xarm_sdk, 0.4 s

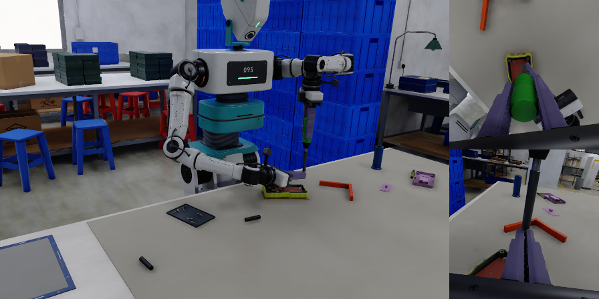R 435 61 856, 0 98 -19, 100 0 0, 2. L 435 70 1020, 0 0 -100, 88 -47 0, 32. Base. Camera 1413 -984 1401, -78 54 -31, 56 83 3
right.set_servo_cartesian([435.1, 61.1, 855.7, -179.4, -78.9, 89.4])
right.set_gripper_position(15)
left.set_servo_cartesian([434.7, 69.6, 1020.1, -179.8, 0.0, 61.9])
left.set_gripper_position(213)
base.move(0.0, 0.0, 0.0)

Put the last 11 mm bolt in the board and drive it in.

right.set_servo_cartesian([435.1, 61.0, 856.3, -179.3, -79.2, 89.3])
right.set_gripper_position(22)
left.set_servo_cartesian([434.6, 69.6, 1019.0, -179.8, 0.0, 62.0])
left.set_gripper_position(1)
base.move(-0.1, 0.0, 0.0)
